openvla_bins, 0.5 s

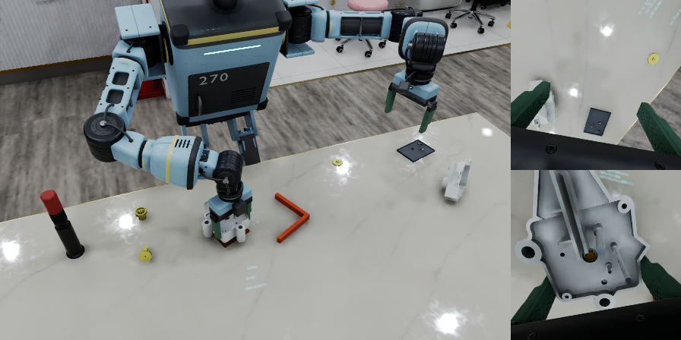R -63 153 1121, 1 75 66, 75 -45 49, 93. L 424 -147 1131, -1 75 66, -58 -54 61, 110. Camera 910, 0 -75 -67

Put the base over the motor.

129 127 130 128 128 128 192 128 128 128 128 128 128 255
